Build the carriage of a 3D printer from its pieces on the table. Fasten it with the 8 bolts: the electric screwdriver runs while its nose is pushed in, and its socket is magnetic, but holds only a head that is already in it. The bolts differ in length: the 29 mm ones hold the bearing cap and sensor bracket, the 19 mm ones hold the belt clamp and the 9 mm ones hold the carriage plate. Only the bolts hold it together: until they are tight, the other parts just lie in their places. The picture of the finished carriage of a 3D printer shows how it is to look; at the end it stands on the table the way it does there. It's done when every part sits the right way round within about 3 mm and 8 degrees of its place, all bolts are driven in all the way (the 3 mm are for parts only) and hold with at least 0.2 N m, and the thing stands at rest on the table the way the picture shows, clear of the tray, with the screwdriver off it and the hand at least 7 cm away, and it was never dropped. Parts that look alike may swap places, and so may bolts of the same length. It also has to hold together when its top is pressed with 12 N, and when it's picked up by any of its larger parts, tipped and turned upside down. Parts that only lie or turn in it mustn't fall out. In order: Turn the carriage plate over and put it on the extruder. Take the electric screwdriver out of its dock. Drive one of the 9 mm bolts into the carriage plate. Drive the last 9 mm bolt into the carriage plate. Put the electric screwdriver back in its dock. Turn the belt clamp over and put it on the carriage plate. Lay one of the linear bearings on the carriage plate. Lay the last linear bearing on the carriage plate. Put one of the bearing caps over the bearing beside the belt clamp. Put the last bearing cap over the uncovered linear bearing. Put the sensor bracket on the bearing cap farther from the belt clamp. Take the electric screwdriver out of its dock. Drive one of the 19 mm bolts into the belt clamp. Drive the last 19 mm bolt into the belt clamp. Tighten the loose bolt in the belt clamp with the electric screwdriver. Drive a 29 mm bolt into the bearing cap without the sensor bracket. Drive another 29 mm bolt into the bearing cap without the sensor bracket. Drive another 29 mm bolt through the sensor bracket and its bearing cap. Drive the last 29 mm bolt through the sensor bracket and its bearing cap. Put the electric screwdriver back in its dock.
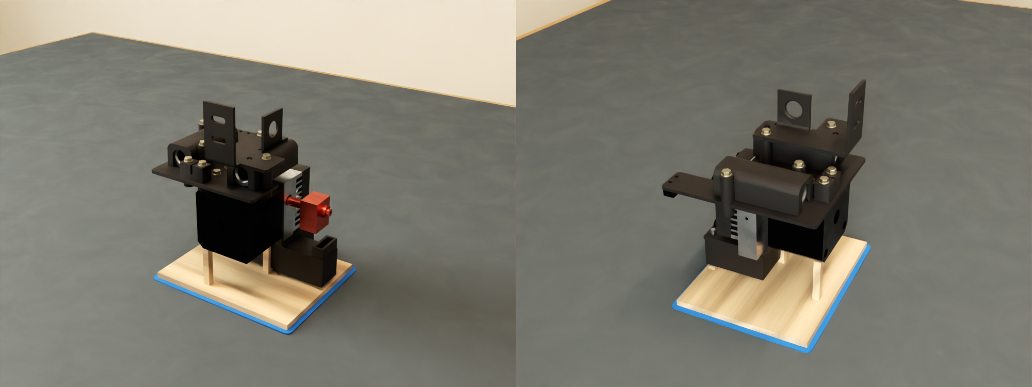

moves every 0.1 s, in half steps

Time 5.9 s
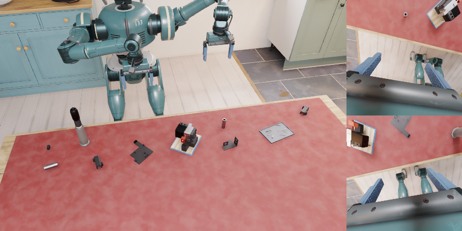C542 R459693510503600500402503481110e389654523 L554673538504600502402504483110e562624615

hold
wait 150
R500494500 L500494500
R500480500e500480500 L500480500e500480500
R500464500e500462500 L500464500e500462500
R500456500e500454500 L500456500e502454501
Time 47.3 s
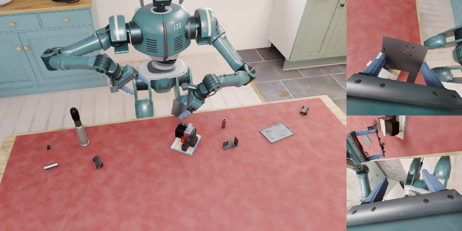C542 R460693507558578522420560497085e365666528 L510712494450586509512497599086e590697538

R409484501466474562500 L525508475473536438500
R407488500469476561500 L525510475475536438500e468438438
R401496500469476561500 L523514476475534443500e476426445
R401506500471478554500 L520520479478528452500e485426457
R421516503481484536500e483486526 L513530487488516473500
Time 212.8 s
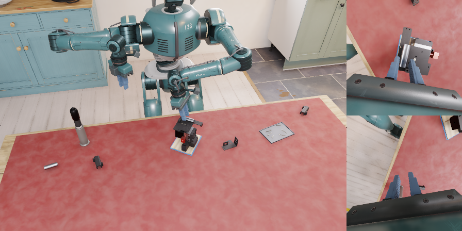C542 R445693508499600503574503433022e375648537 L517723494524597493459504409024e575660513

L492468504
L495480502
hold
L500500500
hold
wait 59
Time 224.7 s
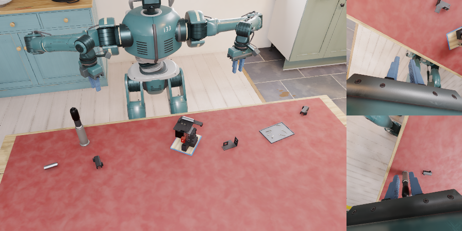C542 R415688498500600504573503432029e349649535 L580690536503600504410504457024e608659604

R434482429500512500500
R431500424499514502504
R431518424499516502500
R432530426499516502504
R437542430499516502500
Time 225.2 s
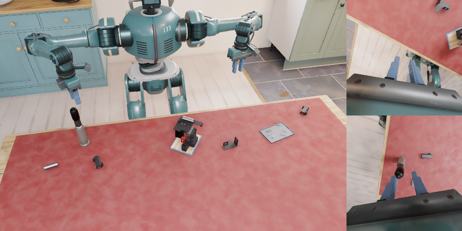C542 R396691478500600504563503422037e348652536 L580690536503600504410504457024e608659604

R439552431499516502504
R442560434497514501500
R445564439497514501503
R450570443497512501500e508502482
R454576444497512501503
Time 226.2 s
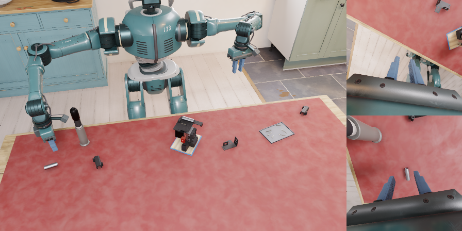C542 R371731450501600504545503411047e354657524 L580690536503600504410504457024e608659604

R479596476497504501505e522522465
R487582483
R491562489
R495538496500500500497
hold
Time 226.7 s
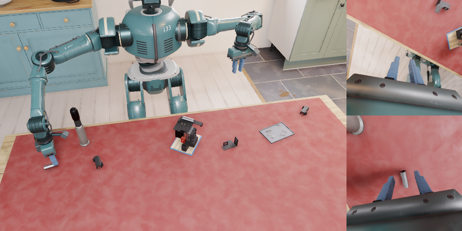C542 R368747446500600504544503410049e359662517 L580690536503600504410504457024e608658605

R501502498
hold
hold
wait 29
R500500500500500500492
R490508499500502500500
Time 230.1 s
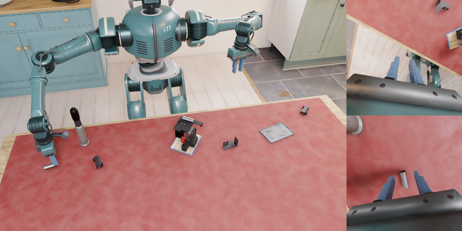C542 R368747446500600503544503410044e359663517 L580690536503600504410504457024e608658605

R477516499500504500486
R473524497500504500500
R478526497500504500500
R486528497
R496526499
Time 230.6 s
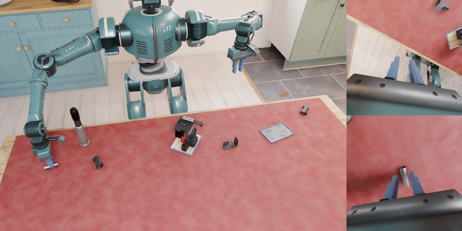C542 R363753445500600504541503409030e361666516 L580690536503600504410504457024e608658605

R500524500
R500520500
R500512500
R500504500
hold
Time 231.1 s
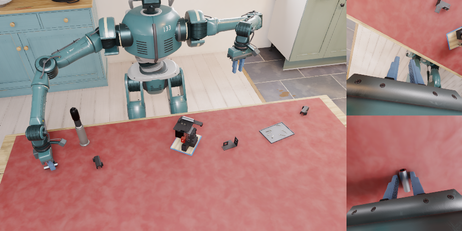C542 R363758446500600503541503409030e362668515 L580690536503600504410504457024e608658605

R500500500500500500470
hold
hold
hold
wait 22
R500498500
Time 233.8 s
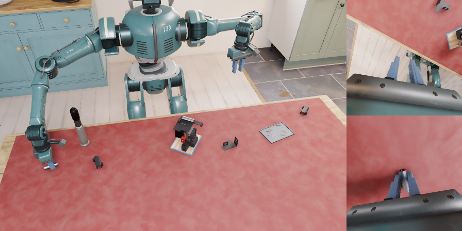C542 R363758445500600503541503409018e362668515 L580690536503600504410504457024e608658605

R500482500
R502462501
R508444503500498500500
R518436504500492500500
R544438509500480500500
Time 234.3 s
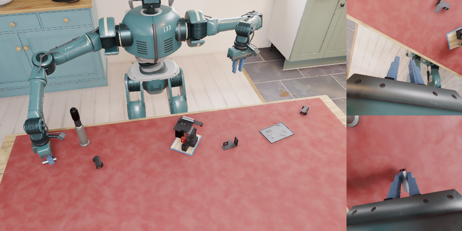C542 R364747446500600503543503410018e359663518 L580690536503600504410504457024e608658605

R571444514500468500500
R589452518500462500500e494476506
R594458522500460500500
R596466522501458498500
R598470523501456498500
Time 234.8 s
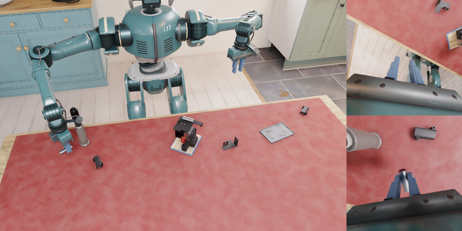C542 R388734451499600502572502430018e357658519 L580690536503600504410504457024e608658605

R598472523502456501500
R598474523500456500500e519484475
R598476523501456498500 Le501506498
R600476522501456498500e531486466
R599478521500456500500
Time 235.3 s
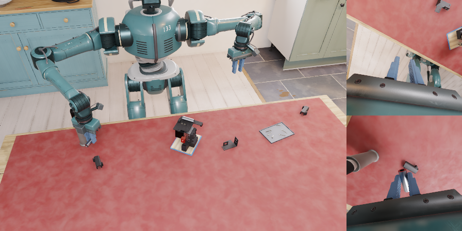C542 R415728458498600502594503465018e363655513 L580690536503600504410504457024e608659605

R599474519500456500500
R599482521500456500500
R599482521500456500500
R599482521500456500500e557486458
R600482524501456498500
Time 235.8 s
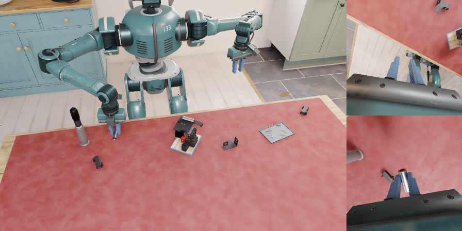C542 R442722465497600501600503506018e376652501 L580690536503600504410504457024e608658605

R602484524501456498500
R600486524500456500500
R600488522500456500500
R600490522500456500500e582490471
R600490522498456499500
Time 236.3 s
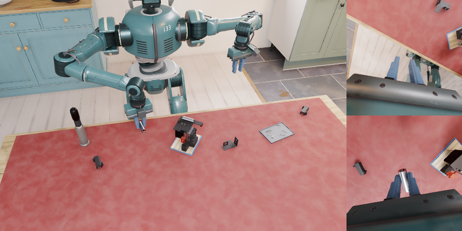C542 R469719472497600500589503546018e396650492 L580690536503600504410504457024e608659604

R602490522498454499500
R600492522501454498500
R602498522501454498500
R600502522498456499500
R598506523498456499500
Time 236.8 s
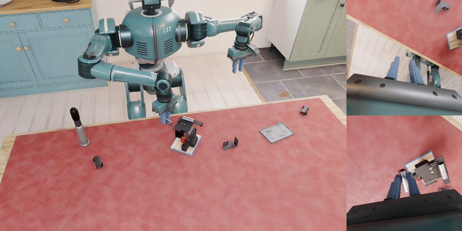C542 R496718479497600498561503579018e421651488 L580690536503600504410504457024e608660604

R588520520500460500500
R575534517501468498500
R544540509499480497500
R518538502
R503524499500500500500
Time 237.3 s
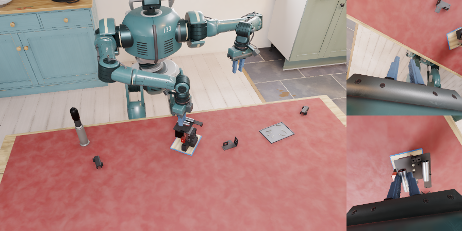C542 R512726483498600497540503592018e437657489 L580690536503600504410504457024e608660604

hold
hold
hold
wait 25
R500504500
R500508500
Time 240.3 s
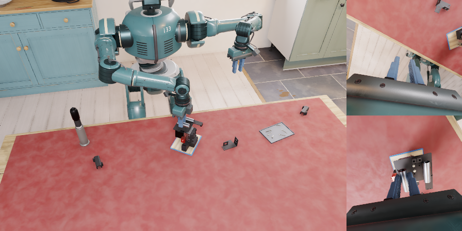C542 R512727483498600498540503591018e437657489 L580690536503600504410504457024e608660604

R500510500
R500508500
R500508500
R500510500502500501500
R500510500
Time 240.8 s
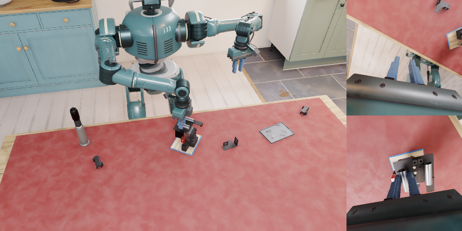C542 R512730483498600498540502591018e437659489 L580690536503600504410504457024e608660604

R500510500
R501508503
R499506502
R500504500
R500504500
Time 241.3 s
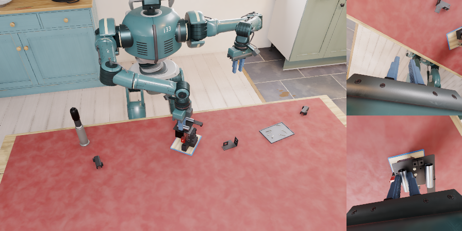C542 R512732483498600499540502591018e438660489 L580690536503600504410504457024e608660604

R500504500
R500500500
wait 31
R499500497
hold
hold
hold
hold
hold
hold
hold
hold
hold
hold
R500500500500500500515
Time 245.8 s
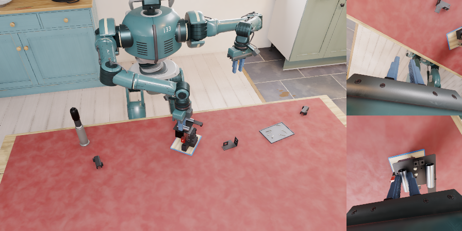C542 R512732483498600499540502591018e438660489 L580690536503600504410504457024e608660604

hold
hold
R500500500500500500492
hold
hold
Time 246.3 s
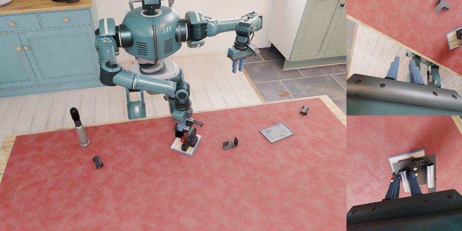C542 R511732483498600499540502591020e438660489 L580690536503600504410504457024e608660604

R500500500500500500504
hold
hold
hold
R500498500
R500488500
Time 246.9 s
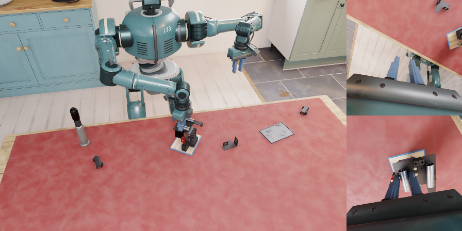C542 R511732483498600499540502591024e438660489 L580690536503600504410504457024e608660604

R500474500
R500468500
R499470502
R500480500
R500492500
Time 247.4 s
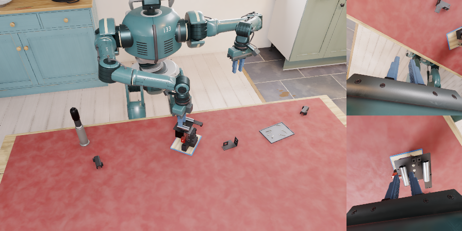C542 R511725483498600499540502591024e437656489 L580690536503600504410504457024e608660604

hold
hold
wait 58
B500505500
B500512500
B500520500
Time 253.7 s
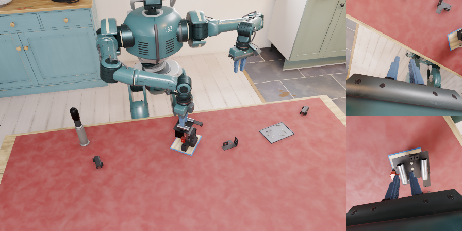C542 R514725483498600499541502591024e439656490 L583690537503600504410504457024e610660604

B500526500
B500531500
B500532500
B500531500
B500528500
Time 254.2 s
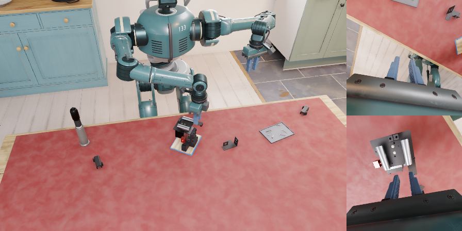C542 R531725486498600499540502591024e455656492 L600690539503600504410504457024e626660607

B500523500
B500516500
B500508500
hold
hold
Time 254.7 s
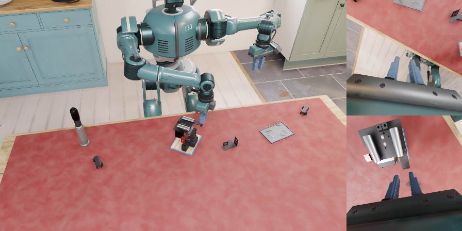C542 R536725487498600499540502591024e462656494 L605690540503600504410504457024e633660608

hold
hold
hold
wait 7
R500500500500500500504
R486494497500498500500
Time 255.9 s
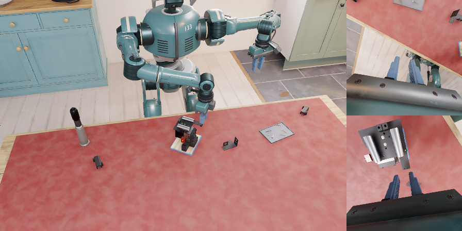C542 R536725487498600499540502591024e462656493 L605690540503600504410504457024e633660608

R465482492499496502507
R439478486499492504500
R417484478501486504506
R399492474502482507500
R393498472502480507507
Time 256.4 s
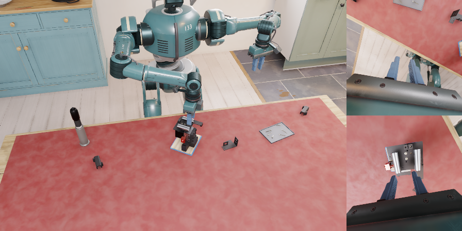C542 R518721483495600498531504595037e446653492 L605690540503600504410504457024e633660608

R393504472500478506500
R396508471499478508507
R396512471501478509500
R398514471501478509507
R396516471501478509500
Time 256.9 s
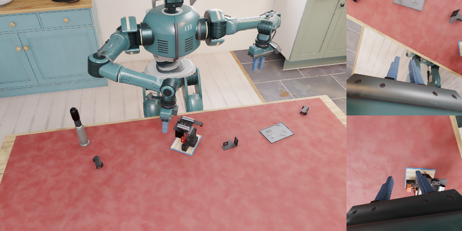C542 R490724475489599496511505599059e424653495 L605690540503600504410504457024e633660608

R396516471500478506507e430498525
R396518471500478506500
R398520471499478508506
R400522472499478508500
R400524472501478509507
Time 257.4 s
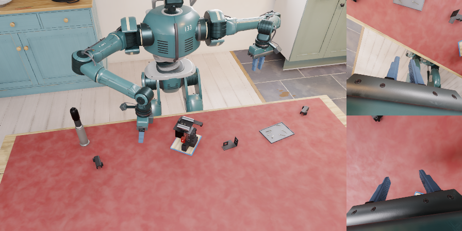C542 R461729467483598493489505599072e406654502 L605690540503600504410504457024e633660608

R398524471501478509500
R400526472500478506506e456504529
R400530470500480506500
R400534472499480508505
R403538473500480506500
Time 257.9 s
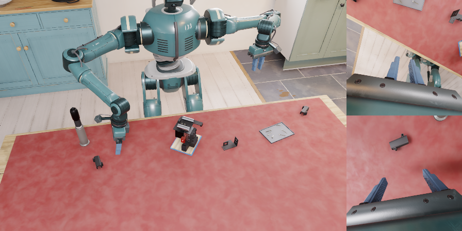C542 R434736459478597490470503595091e395656510 L605690540503600504410504457024e633659609

R406540472500482506500
R423540478499486504500
R446536484499492504500
R469524492
R491510497500498500504
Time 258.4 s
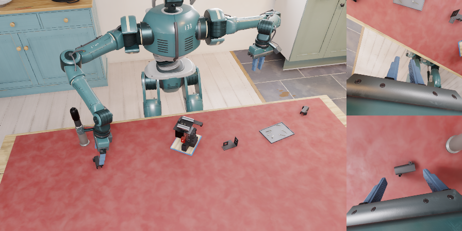C542 R416746454476596487460502591091e391660514 L605690540503600504410504457024e633659609

R498502499
hold
R500500500500500500497
hold
hold
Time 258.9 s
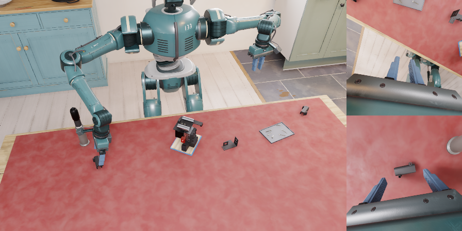C542 R415746454477596487459502591092e391661514 L605690540503600504410504457024e633659609

hold
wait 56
R502494511503498499503
R508482532510490495500
R512476553523478489491
R515478567538464481500
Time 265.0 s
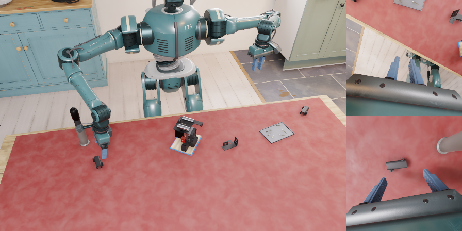C542 R417742462483599497449494586086e388659517 L605690540503600504410504457024e633659609

R516484571548454476488
R515488568553450474500
R512492565553450474495
R512496563553452474500
R510498563553452476494e526510473
